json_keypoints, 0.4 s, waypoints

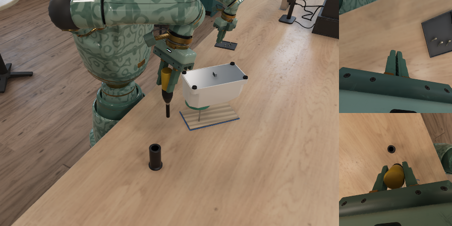R 501 -367 311, -15 -22 -96, -95 31 8, 32. L 390 370 90, -18 -5 -98, 47 87 -13, 3. Base. Camera 834 -935 786, -37 65 -66, 87 50 1
{"right": {"points": [519.5, -340.0, 426.3, 525.8, -374.7, 308.7, 476.7, -358.5, 312.7]}, "left": {"points": [412.2, 375.3, 207.7, 395.3, 379.8, 88.4, 384.8, 360.1, 91.3]}, "base": [0.0, 0.0, 0.000]}

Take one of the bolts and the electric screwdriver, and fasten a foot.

{"right": {"points": [538.0, -223.0, 478.8, 540.0, -219.4, 357.1, 498.7, -216.6, 363.7]}, "left": {"points": [422.5, 262.7, 263.9, 437.4, 256.0, 144.6, 421.5, 243.4, 145.0]}, "base": [0.0, -0.2, 0.000]}
